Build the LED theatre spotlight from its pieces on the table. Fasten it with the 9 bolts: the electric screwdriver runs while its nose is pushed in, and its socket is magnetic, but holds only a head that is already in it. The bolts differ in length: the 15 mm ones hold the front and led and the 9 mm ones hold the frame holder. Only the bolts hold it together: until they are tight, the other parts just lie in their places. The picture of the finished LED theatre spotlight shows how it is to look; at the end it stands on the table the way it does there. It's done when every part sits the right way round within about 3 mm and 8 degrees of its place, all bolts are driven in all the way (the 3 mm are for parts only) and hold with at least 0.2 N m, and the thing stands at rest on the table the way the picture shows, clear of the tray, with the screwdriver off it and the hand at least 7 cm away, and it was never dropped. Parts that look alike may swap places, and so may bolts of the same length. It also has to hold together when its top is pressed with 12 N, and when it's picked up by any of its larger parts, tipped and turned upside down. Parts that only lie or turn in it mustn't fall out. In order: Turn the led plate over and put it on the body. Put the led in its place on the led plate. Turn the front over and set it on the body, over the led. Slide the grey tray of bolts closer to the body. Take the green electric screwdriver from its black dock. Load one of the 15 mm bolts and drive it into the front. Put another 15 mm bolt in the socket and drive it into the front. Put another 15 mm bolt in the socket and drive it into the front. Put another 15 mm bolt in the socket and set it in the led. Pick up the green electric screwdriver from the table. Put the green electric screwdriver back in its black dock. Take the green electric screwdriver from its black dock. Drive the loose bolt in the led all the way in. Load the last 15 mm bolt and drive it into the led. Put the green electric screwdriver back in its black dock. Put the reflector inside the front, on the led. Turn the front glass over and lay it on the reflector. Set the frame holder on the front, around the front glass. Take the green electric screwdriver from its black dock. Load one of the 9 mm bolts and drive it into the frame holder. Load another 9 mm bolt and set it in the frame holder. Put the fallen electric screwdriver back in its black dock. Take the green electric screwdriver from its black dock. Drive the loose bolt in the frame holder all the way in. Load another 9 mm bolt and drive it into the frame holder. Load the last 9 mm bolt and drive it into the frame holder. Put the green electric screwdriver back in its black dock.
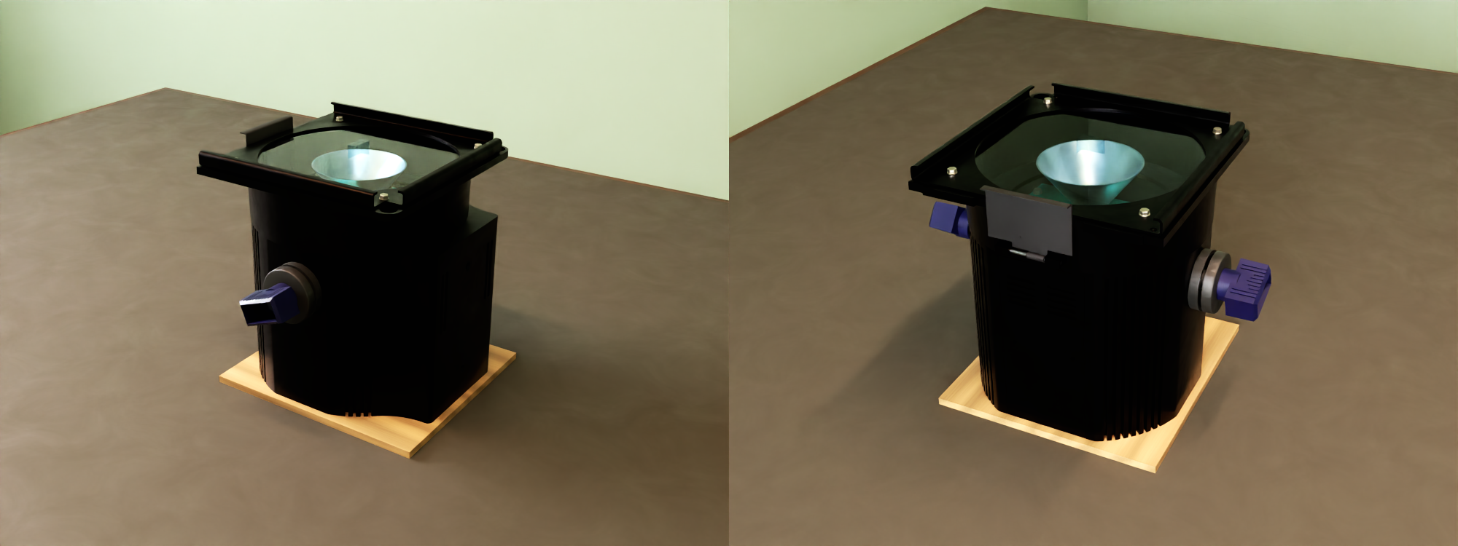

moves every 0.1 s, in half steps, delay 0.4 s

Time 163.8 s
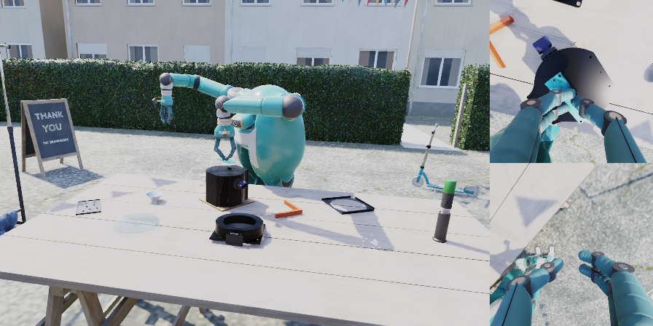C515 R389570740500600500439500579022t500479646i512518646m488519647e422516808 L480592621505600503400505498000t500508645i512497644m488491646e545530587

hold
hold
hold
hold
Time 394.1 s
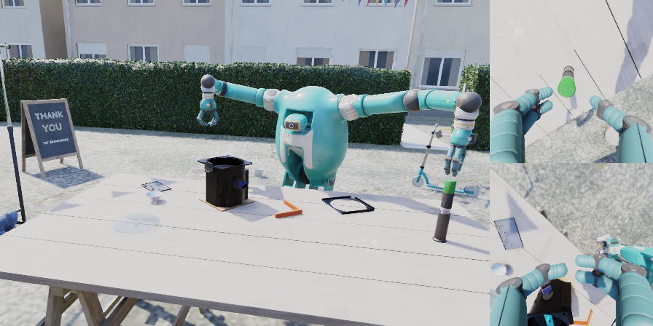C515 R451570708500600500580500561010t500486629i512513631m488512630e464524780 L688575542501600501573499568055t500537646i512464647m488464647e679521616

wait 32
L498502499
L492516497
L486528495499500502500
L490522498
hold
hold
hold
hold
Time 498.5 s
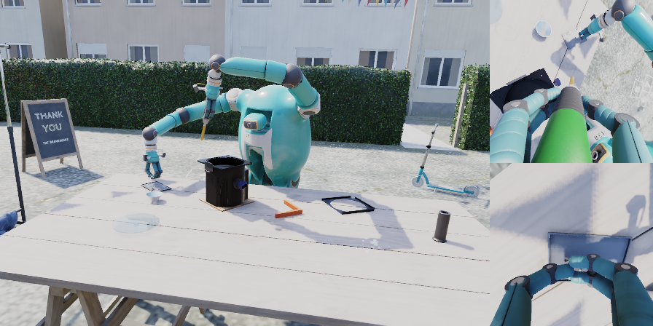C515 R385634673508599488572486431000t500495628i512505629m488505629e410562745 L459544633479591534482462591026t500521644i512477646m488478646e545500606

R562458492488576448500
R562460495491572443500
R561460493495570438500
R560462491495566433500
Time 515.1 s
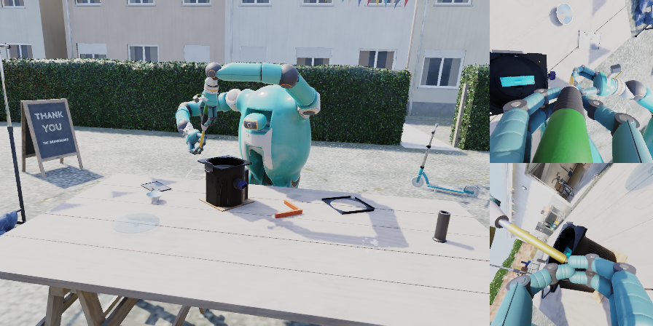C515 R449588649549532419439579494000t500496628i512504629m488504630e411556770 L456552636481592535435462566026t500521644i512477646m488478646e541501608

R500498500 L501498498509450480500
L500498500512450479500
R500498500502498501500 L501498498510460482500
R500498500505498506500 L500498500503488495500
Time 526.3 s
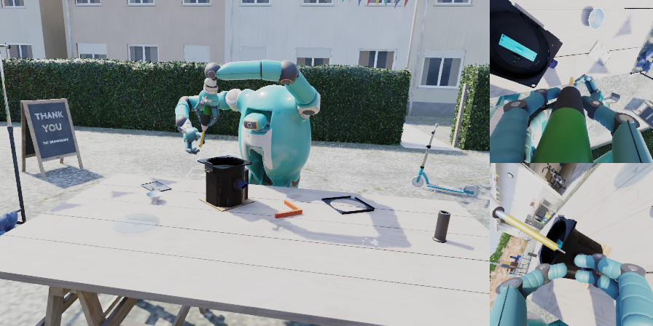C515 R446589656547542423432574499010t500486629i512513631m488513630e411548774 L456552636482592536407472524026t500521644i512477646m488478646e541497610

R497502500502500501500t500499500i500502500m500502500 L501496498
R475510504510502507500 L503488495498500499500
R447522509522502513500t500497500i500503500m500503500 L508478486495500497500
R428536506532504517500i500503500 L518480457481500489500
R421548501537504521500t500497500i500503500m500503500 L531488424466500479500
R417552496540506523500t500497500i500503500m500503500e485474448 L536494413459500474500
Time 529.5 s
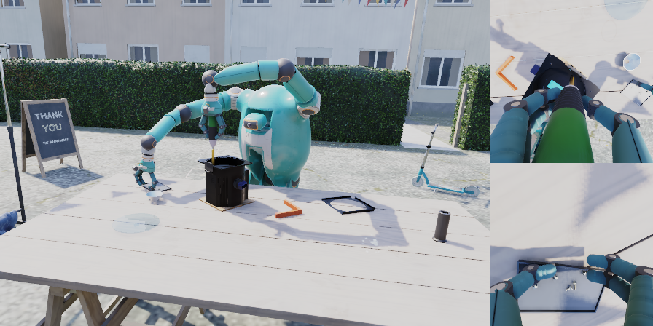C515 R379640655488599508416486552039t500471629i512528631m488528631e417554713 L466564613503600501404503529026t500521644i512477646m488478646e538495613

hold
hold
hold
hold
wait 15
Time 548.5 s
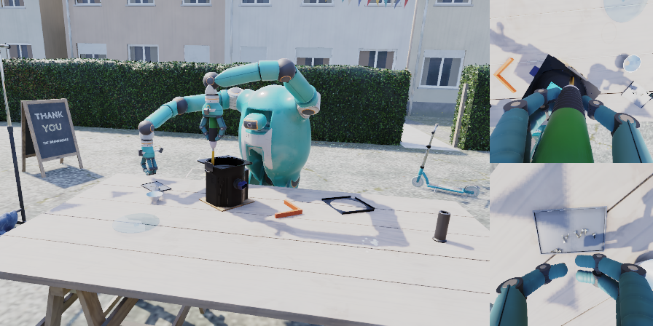C515 R382625658500600500568500427010t500486630i512513631m488513631e410545724 L466566613502600498404502529026t500521644i512477646m488478646e539495612

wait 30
L500502500
L500506500
L502508501
L502508501
L502510501
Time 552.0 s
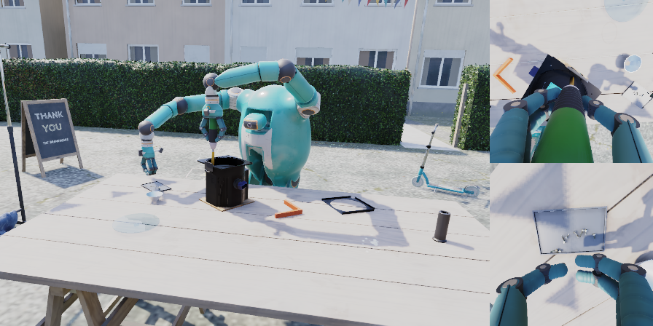C515 R382625658500600501568500427010t500486630i512513631m488513631e410545724 L466567613502600498404502529026t500521644i512477646m488478646e539495612

L503512500
L501512498
hold
hold
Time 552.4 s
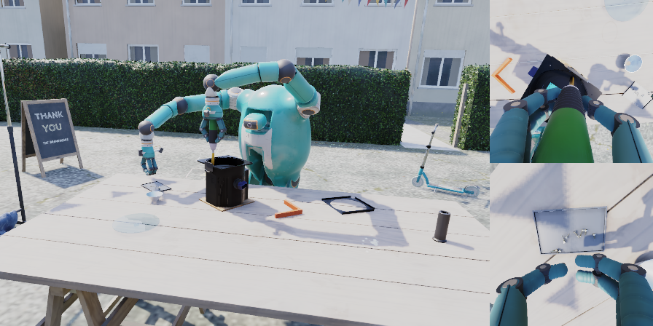C515 R382625658500600500568500427010t500486630i512513631m488513631e410545724 L466568613502600498404502529026t500521644i512477646m488478646e539496612

hold
hold
hold
L500508500
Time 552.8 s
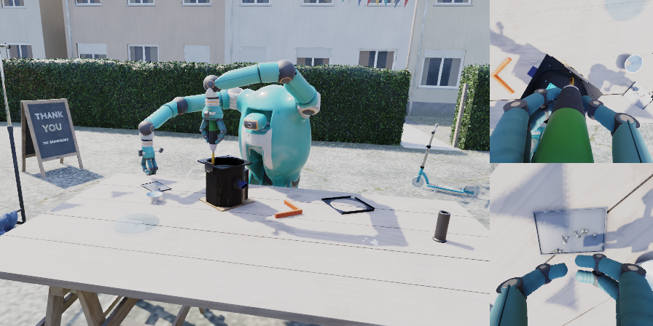C515 R382625659500600501568500427010t500486630i512513631m488513631e410546724 L466569613502600498404502529026t500521644i512477646m488478646e539496612

hold
hold
L501508498i500517494
hold
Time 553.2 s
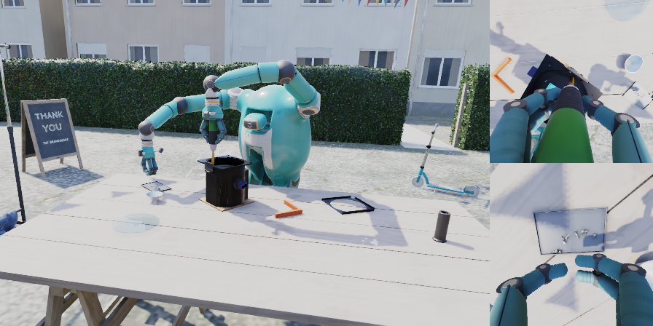C515 R383625659500600501568500427010t500486630i512513631m488513631e410546724 L466569613502600498404502529026t500521644i512477646m488478646e539496612

hold
hold
L503508500
hold
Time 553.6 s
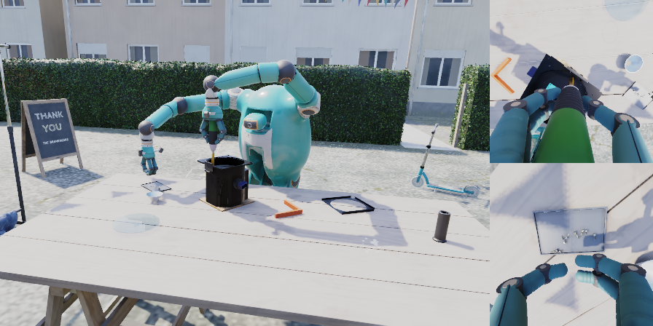C515 R382625659500600501568500427010t500486630i512513631m488513631e410546724 L466570613502600498404502529026t500521644i512477646m488478646e538496612

L501508498
hold
hold
hold
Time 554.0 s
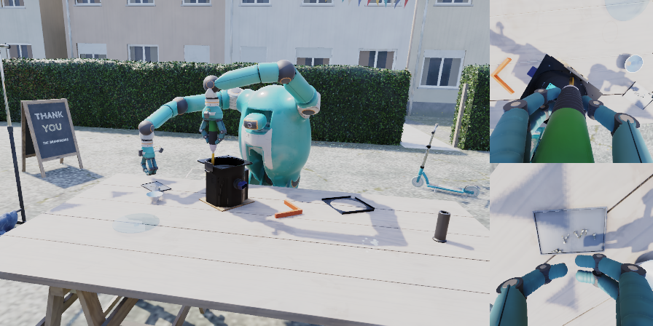C515 R382625659500600501568500427010t500486630i512513631m488513631e410545724 L466570613502600498404502529026t500521644i512477646m488478646e538497612

hold
L502510501
hold
L501508498
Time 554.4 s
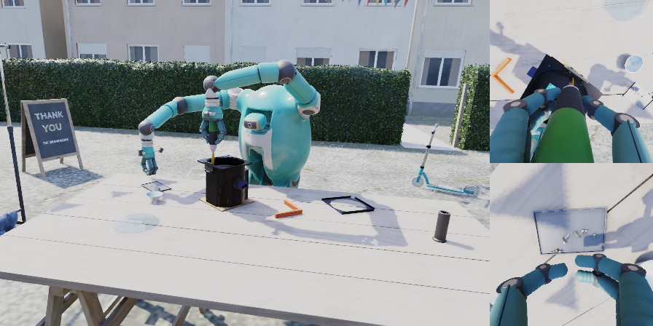C515 R382625659500600501568500427010t500486630i512513631m488513631e410545724 L466570613502600498404502529026t500521644i512477646m488478646e538497612

hold
L501508498
hold
L500510500
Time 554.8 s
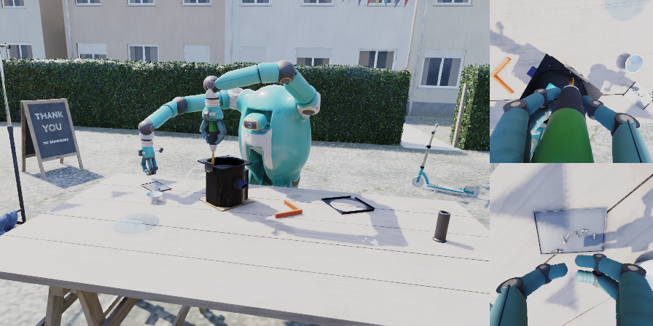C515 R382625659500600501568500427010t500486630i512513631m488513631e410545724 L466570613502600498404502529026t500521644i512477646m488478646e538497612

L502510501
hold
hold
L501508498
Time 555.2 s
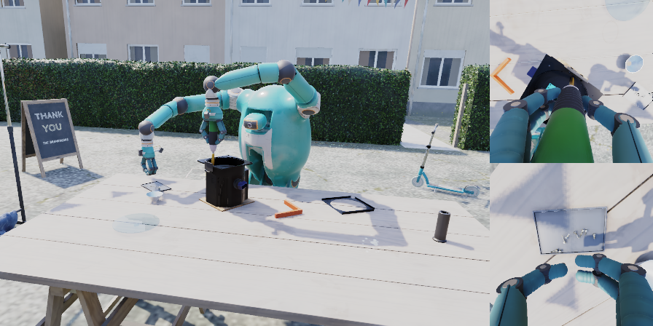C515 R382625659500600501568500427010t500486630i512513631m488513631e410545724 L466570613502600498404502529026t500521644i512477646m488478646e538497611

hold
hold
L501508498
hold
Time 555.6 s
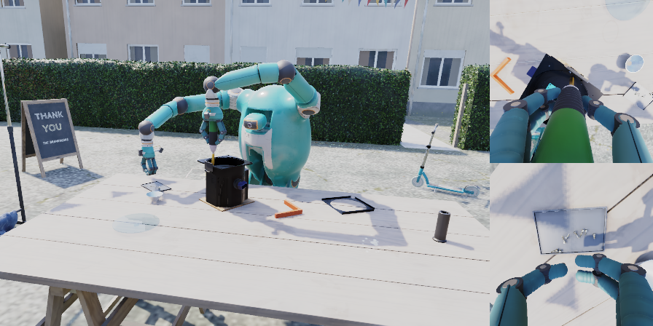C515 R382625659500600501568500427010t500486630i512513631m488513631e410545724 L466570613502600498404502529026t500521644i512477646m488478646e538497611

hold
L500510500
hold
hold
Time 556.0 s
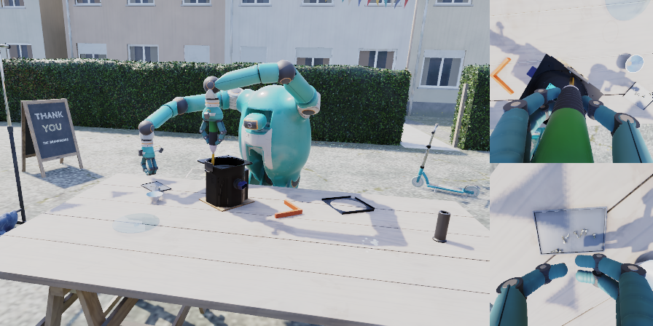C515 R382625659500600501568500427010t500486630i512513631m488513631e410545724 L466570613502600498404502529026t500521644i512477646m488478646e538497611

hold
hold
L501510498t500480491i500518494
hold
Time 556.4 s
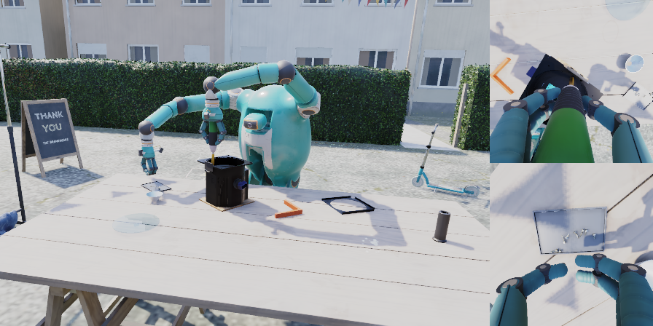C515 R382625659500600500568500427010t500486630i512513631m488513631e410545724 L466571613502600498404502529026t500521644i512477646m488478646e538497611

hold
Lt500480492
L503508500
hold
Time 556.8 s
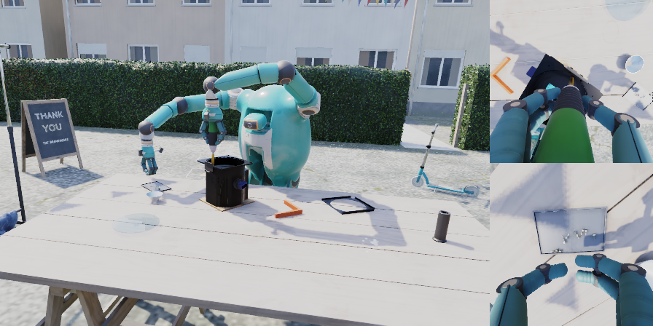C515 R382625659500600500568500427010t500486630i512513631m488513631e410545724 L466571613502600498404502528026t500521644i512477646m488478646e538497611

hold
hold
hold
hold
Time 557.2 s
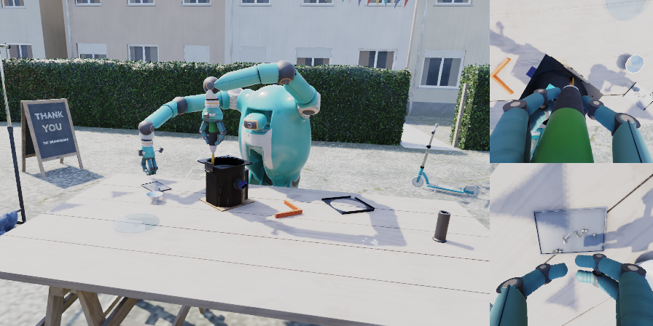C515 R382625659500600501568500427010t500486630i512513631m488513631e410545724 L466571613502600498404502529026t500521644i512477646m488478646e538497611

hold
hold
hold
hold
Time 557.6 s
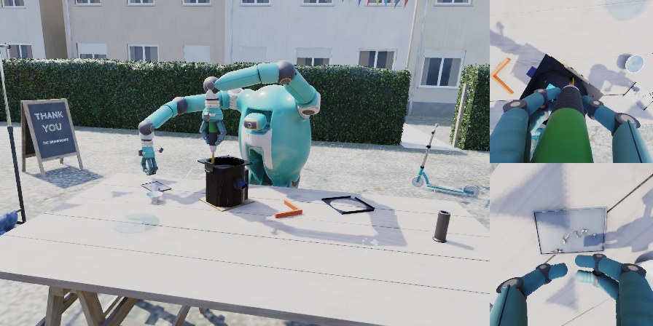C515 R382625659500600501568500427010t500486630i512513631m488513631e410545724 L466571613502600498404502529026t500521644i512477646m488478646e538497611

hold
hold
hold
hold
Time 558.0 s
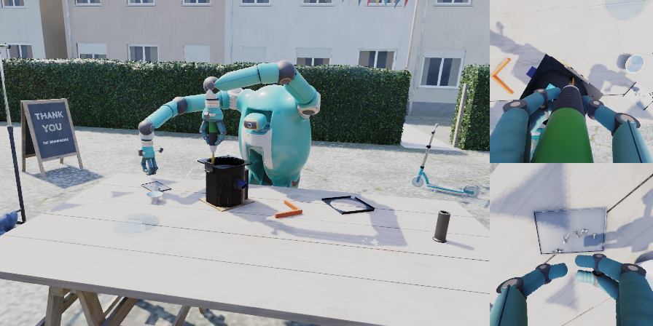C515 R382625659500600501568500427010t500486630i512513631m488513631e410545724 L466571613502600498404502529026t500521644i512477646m488478646e538497611

hold
hold
hold
hold
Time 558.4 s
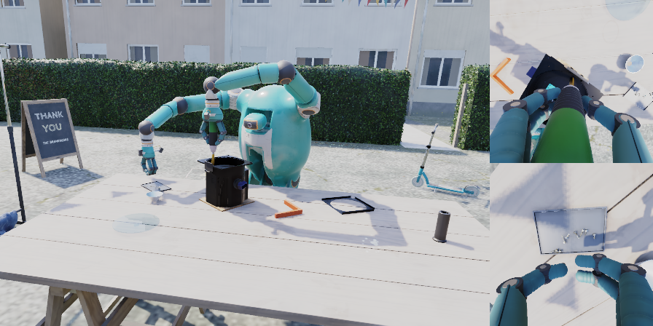C515 R382625659500600500568500427010t500486630i512513631m488513631e410545724 L466571613502600498404502529026t500521644i512477646m488478646e538497611

hold
hold
hold
hold
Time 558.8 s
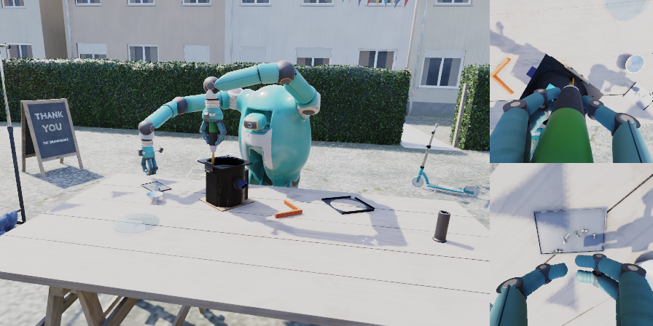C515 R382625659500600500568500427010t500486630i512513631m488513631e410545724 L466571613502600498404502529026t500521644i512477646m488478646e538497611

hold
hold
hold
hold
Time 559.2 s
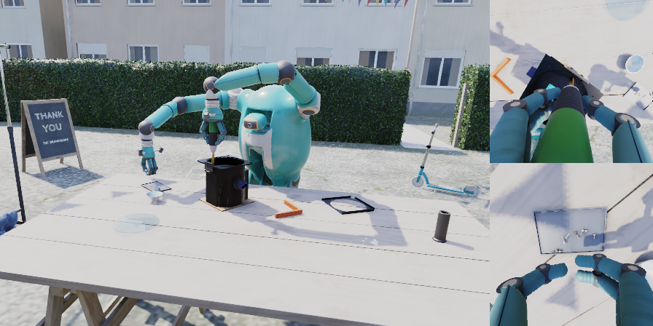C515 R382625659500600500568500427010t500486630i512513631m488513631e410545724 L466571613502600498404502529026t500521644i512477646m488478646e538497611

hold
hold
hold
hold
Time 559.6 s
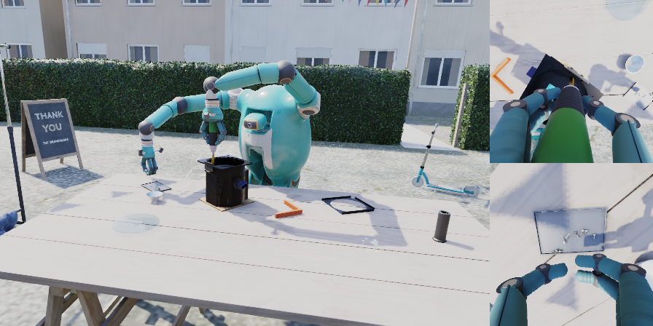C515 R382625659500600500568500427010t500486630i512513631m488513631e410545724 L466571613502600498404502529026t500521644i512477646m488478646e538497611

hold
hold
hold
hold
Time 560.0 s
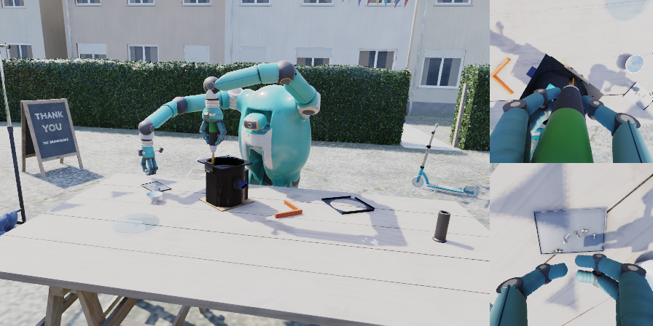C515 R382625659500600500568500427010t500486630i512513631m488513631e410545724 L466571613502600498404502529026t500521644i512477646m488478646e538497611

hold
hold
hold
hold
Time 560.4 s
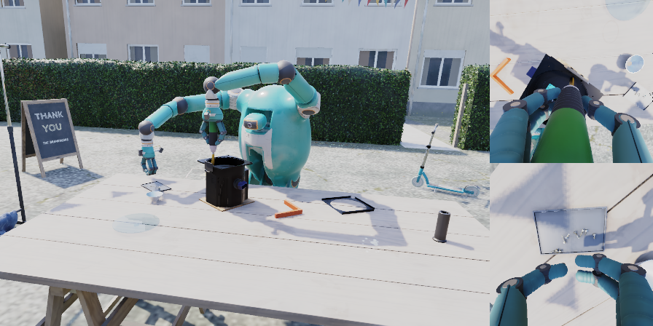C515 R382625659500600500568500427010t500486630i512513631m488513631e410545724 L466571613502600498404502529026t500521644i512477646m488478646e538497611

hold
hold
hold
hold
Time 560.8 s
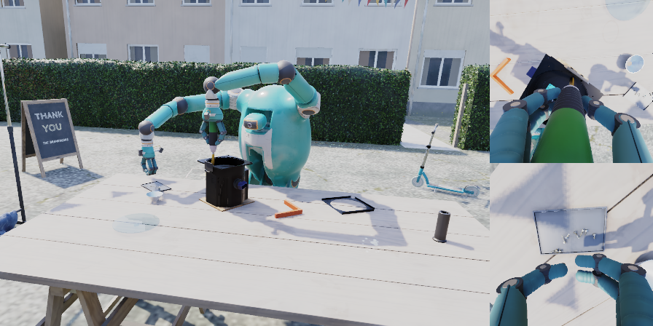C515 R382625659500600500568500427010t500486630i512513631m488513631e410545724 L466571613502600498404502529026t500521644i512477646m488478646e538497611

hold
hold
hold
hold
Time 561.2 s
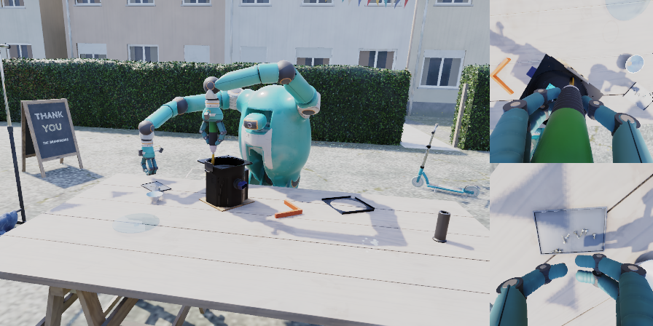C515 R382625659500600500568500427010t500486630i512513631m488513631e410545724 L466571613502600498404502529026t500521644i512477646m488478646e538497611

hold
hold
hold
hold
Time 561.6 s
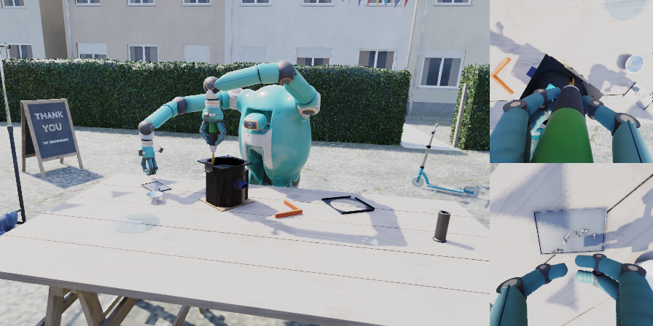C515 R382625659500600500568500427010t500486630i512513631m488513631e410545724 L466571613502600498404502529026t500521644i512477646m488478646e538497611

hold
hold
hold
hold
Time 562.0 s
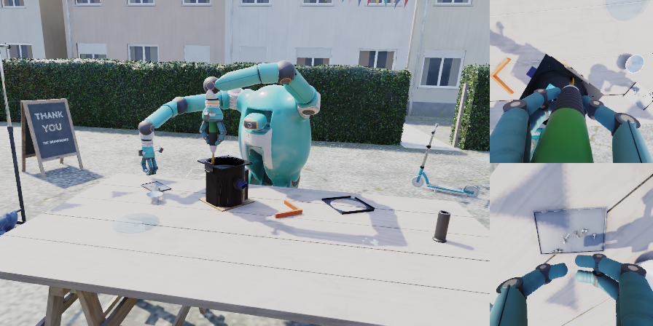C515 R382625659500600500568500427010t500486630i512513631m488513631e410545724 L466571613502600498404502529026t500521644i512477646m488478646e538497611

hold
hold
hold
hold
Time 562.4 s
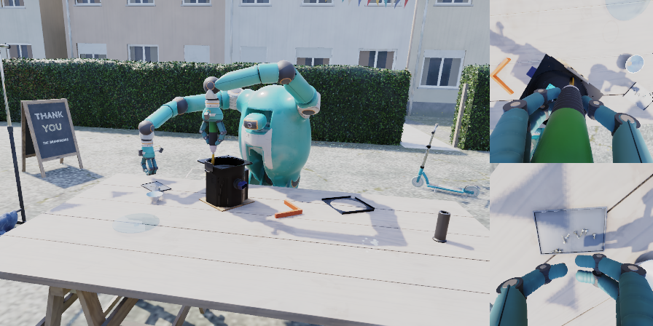C515 R382625659500600500568500427010t500486630i512513631m488513631e410545724 L466571613502600498404502529026t500521644i512477646m488478646e538497611

hold
hold
hold
hold
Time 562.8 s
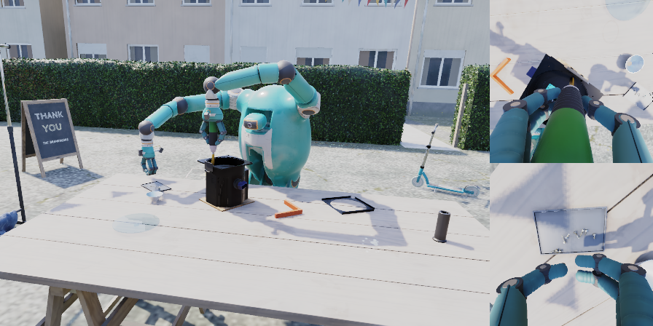C515 R382625659500600500568500427010t500486630i512513631m488513631e410545724 L466571613502600498404502529026t500521644i512477646m488478646e538497611

hold
hold
hold
hold
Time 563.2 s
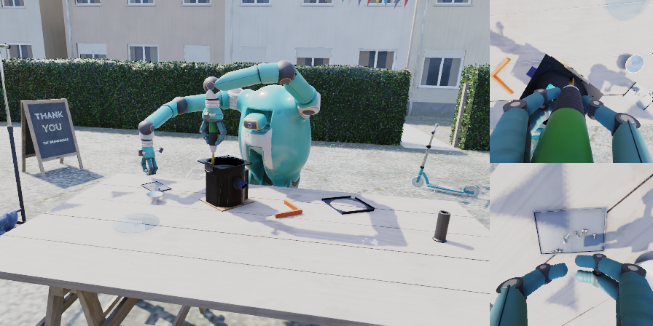C515 R382625659500600500568500427010t500486630i512513631m488513631e410545724 L466571613502600498404502529026t500521644i512477646m488478646e538497611

hold
hold
hold
hold
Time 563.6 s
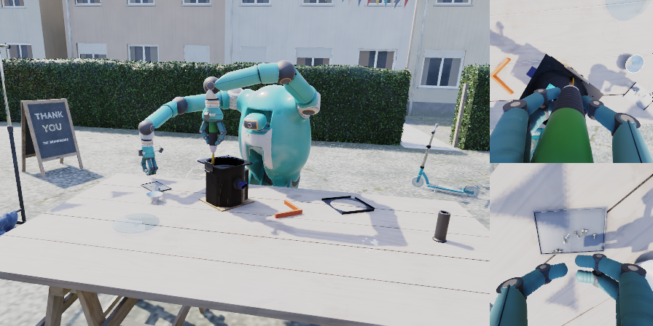C515 R382625659500600500568500427010t500486630i512513631m488513631e410545724 L466571613502600498404502529026t500521644i512477646m488478646e538497611

hold
hold
hold
hold
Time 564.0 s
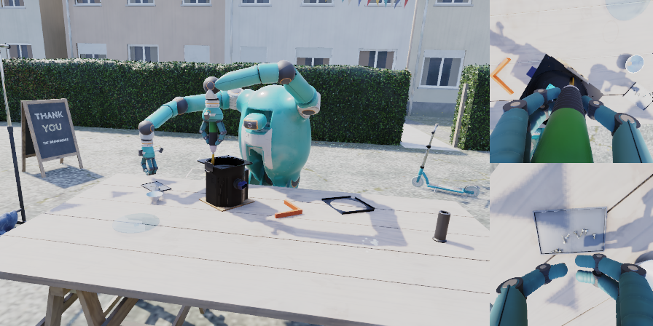C515 R382625659500600500568500427010t500486630i512513631m488513631e410545724 L466571613502600498404502529026t500521644i512477646m488478646e538497611

hold
hold
Li500517495
hold
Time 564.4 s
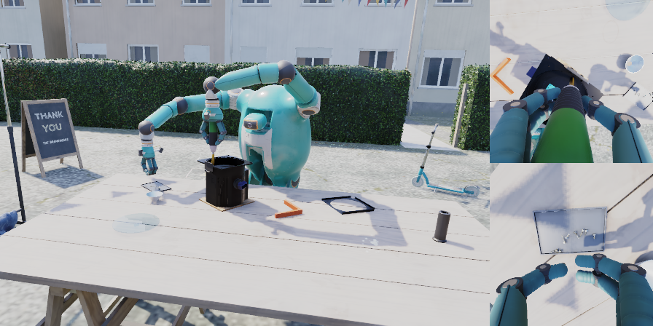C515 R382625659500600500568500427010t500486630i512513631m488513631e410545724 L466571613502600498404502529026t500521644i512477646m488478646e538497611

hold
hold
hold
hold
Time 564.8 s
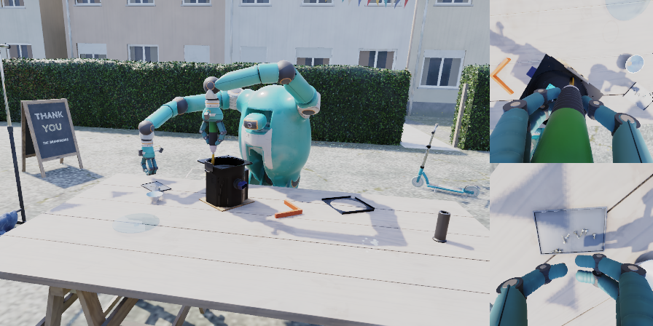C515 R382625659500600500568500427010t500486630i512513631m488513631e410545724 L466571613502600498404502529026t500521644i512477646m488478646e538497611

hold
hold
hold
hold
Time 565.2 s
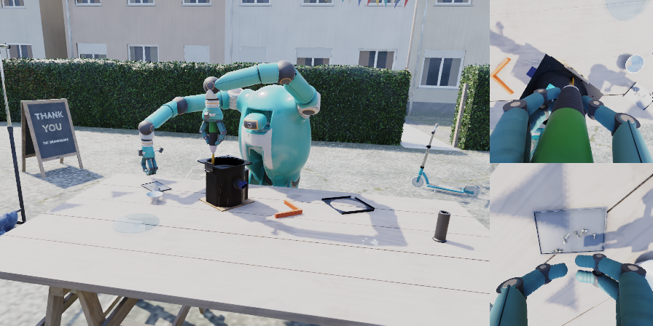C515 R382625659500600500568500427010t500486630i512513631m488513631e410545724 L466571613502600498404502529026t500521644i512477646m488478646e538497611

hold
hold
hold
hold
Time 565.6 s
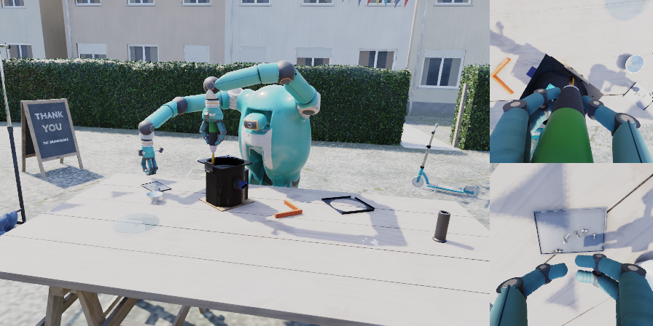C515 R382625659500600500568500427010t500486630i512513631m488513631e410545724 L466571613502600498404502529026t500521644i512477646m488478646e538497611

hold
hold
hold
hold
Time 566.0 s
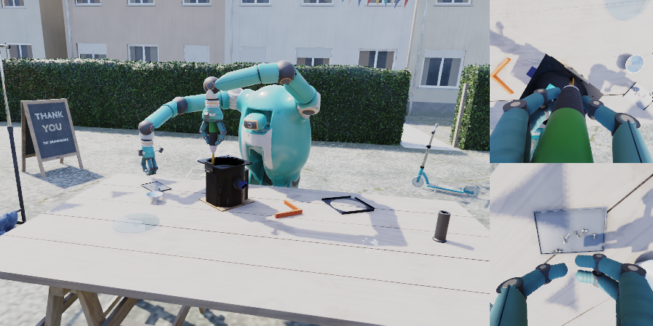C515 R382625659500600500568500427010t500486630i512513631m488513631e410545724 L466571613502600498404502529026t500521644i512477646m488478646e538497611

hold
hold
hold
hold
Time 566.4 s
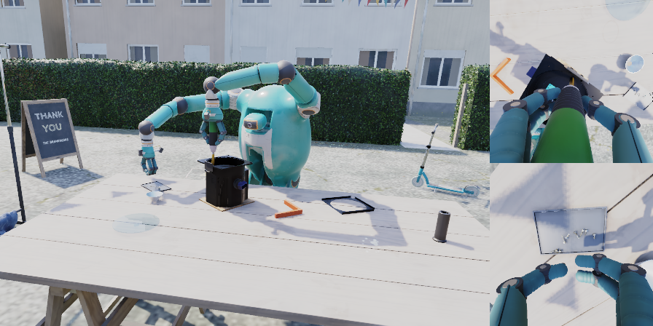C515 R382625659500600500568500427010t500486630i512513631m488513631e410545724 L466571613502600498404502529026t500521644i512477646m488478646e538497611

hold
hold
hold
hold
